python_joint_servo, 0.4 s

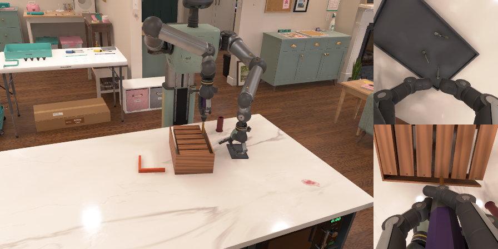R joints 121 23 -120 107 -65 19 -1, 517 -109 1022, 4 0 -100, -99 12 -4, 23, tips 0 -10 144, 23 -9 141, 0 30 146, -23 -8 141. L joints 81 6 -111 57 -69 8 -19, 593 64 789, -6 -2 -100, 95 32 -7, 8, tips 0 14 129, 23 -102 129, 0 -12 131, -23 -103 129. Torso joints 756. Base. Camera 1864 -816 1729, -81 36 -46, 38 92 5
right.servo_j([2.105, 0.398, -2.093, 1.869, -1.138, 0.334, -0.022])
right.gripper.move(0.023)
right.move_thumb(0.000, -0.010, 0.144)
right.move_index(0.023, -0.009, 0.141)
right.move_middle(0.000, 0.030, 0.146)
right.move_ring(-0.023, -0.008, 0.141)
left.servo_j([1.422, 0.113, -1.935, 0.996, -1.196, 0.135, -0.325])
left.gripper.move(0.008)
left.move_thumb(0.000, 0.014, 0.129)
left.move_index(0.023, -0.102, 0.129)
left.move_middle(0.000, -0.012, 0.131)
left.move_ring(-0.023, -0.103, 0.129)
torso.move(0.756)
base.move(0.000, 0.000, 0.000)

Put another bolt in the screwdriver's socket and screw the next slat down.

right.servo_j([2.092, 0.396, -2.096, 1.868, -1.132, 0.322, -0.021])
right.gripper.move(0.008)
right.move_thumb(0.000, 0.014, 0.129)
right.move_middle(0.000, -0.005, 0.132)
left.servo_j([1.422, 0.113, -1.935, 0.997, -1.196, 0.134, -0.325])
left.move_thumb(0.000, 0.013, 0.129)
left.move_index(0.023, -0.103, 0.129)
left.move_ring(-0.023, -0.102, 0.130)
